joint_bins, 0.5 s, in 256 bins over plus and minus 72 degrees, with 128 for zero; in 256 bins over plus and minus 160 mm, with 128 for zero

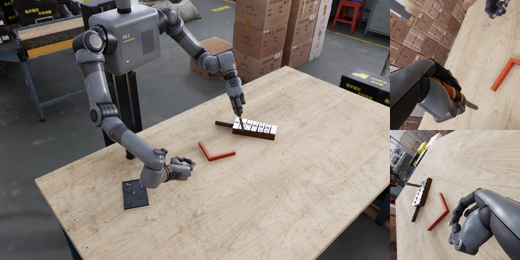R joints 29 21 3 60 81 -96 9, 547 -174 107, -62 74 -26, 77 49 -42, 0, tips 18 40 107, 25 53 108, 6 45 63, -14 43 56. L joints 15 37 -25 120 29 -67 -4, 572 154 201, 27 12 -95, -71 69 -11, 21, tips 17 -26 123, 25 -63 125, 6 -65 124, -14 -43 56. Torso joints 703. Base. Camera 1246 -891 991, -53 60 -59, 75 66 -1

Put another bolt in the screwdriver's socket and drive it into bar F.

112 113 131 136 139 155 148 0 128 128 128 128 128 128 128 128 128 128 128 128 150 108 113 121 124 105 151 18 128 128 128 128 128 128 128 128 128 128 128 128 129 128 128 128
